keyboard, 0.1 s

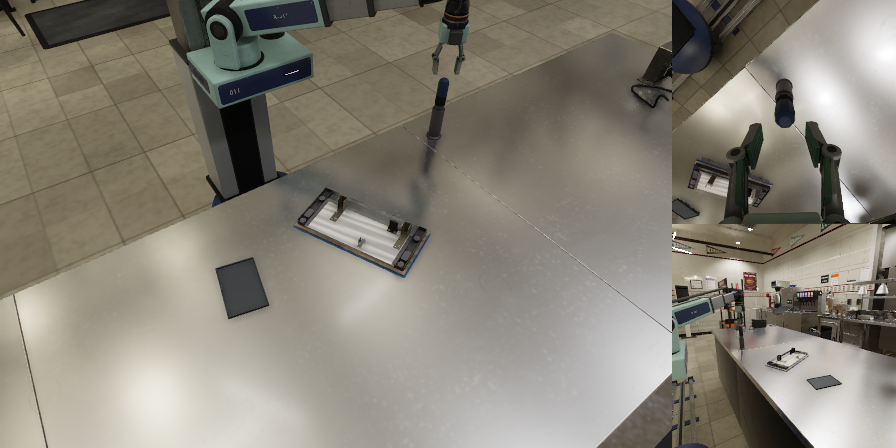R 311 651 1181, 0 100 -1, 100 0 -2, 50. Base. Camera 1647, -1 74 67, 100 1 0

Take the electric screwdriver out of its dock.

> f5 x8
